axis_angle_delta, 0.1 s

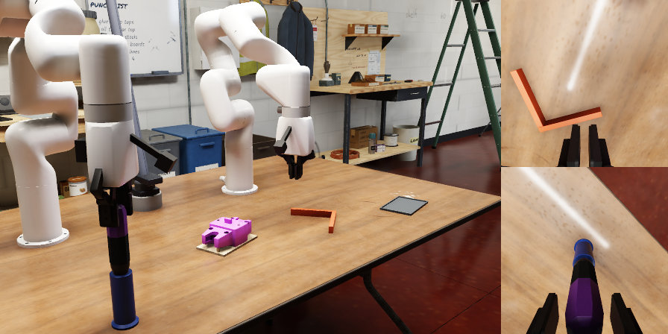R 573 -341 218, 0 -1 -100, 67 -74 1, 50. L 405 257 151, 0 1 -100, -94 -34 0, 8. Camera 1303 -649 472, -75 62 -24, 64 77 -2

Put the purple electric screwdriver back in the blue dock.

right position: -0.2 0.0 4.1; rotation: -0.13 0.97 0.19 0.2
left position: 0.0 0.0 0.0; gripper: 0.9
